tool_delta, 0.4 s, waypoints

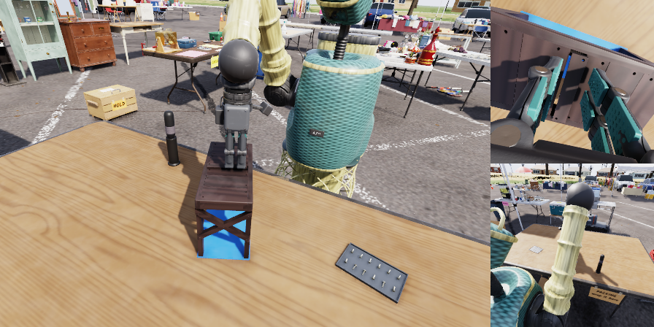R -9 343 583, 0 100 0, 1 0 -100, 35. Base. Camera 564, 3 53 85, 100 -5 0

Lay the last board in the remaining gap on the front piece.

R500500514500501500499
